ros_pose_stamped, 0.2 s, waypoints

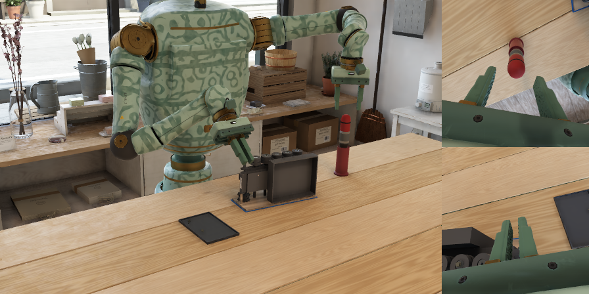R 493 -107 148, 77 -1 -63, -2 -100 -1, 10. L 450 315 230, 0 1 -100, -65 -76 -1, 56. Base. Camera 1655 -979 680, -78 53 -32, 56 83 1
right_pose: {position: {x: 0.4935, y: -0.1067, z: 0.1481}, orientation: {x: -0.904, y: 0.012, z: -0.428, w: 0.001}}
right_gripper: {position: 0.0103}
left_pose: {position: {x: 0.4500, y: 0.3145, z: 0.2304}, orientation: {x: -0.939, y: 0.345, z: 0.002, w: 0.004}}
left_gripper: {position: 0.0558}
base: {forward: 0.0000, left: 0.0000, turn_left: 0.000}

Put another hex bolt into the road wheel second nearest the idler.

right_pose: {position: {x: 0.5042, y: -0.1570, z: 0.1276}, orientation: {x: -0.949, y: 0.016, z: -0.316, w: 0.000}}
left_pose: {position: {x: 0.4502, y: 0.3145, z: 0.2303}, orientation: {x: -0.939, y: 0.345, z: 0.002, w: 0.004}}
